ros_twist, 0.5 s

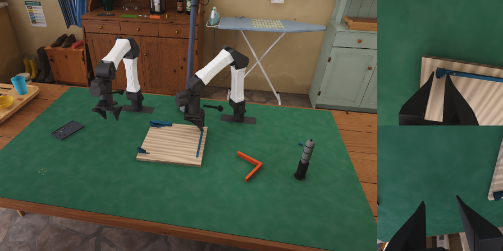R 342 -327 119, 25 0 -97, 0 100 0, 60. L 223 116 37, 0 0 -100, 100 -1 0, 24. Camera 1441 267 916, -80 -15 -58, -18 98 0

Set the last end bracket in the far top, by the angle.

right_twist: {linear: {x: 0.000, y: 0.000, z: 0.000}, angular: {x: 0.00, y: 0.00, z: 0.00}}
right_gripper: {position: 0.060}
left_twist: {linear: {x: 0.000, y: 0.000, z: 0.024}, angular: {x: 0.00, y: 0.00, z: 0.00}}
left_gripper: {position: 0.024}
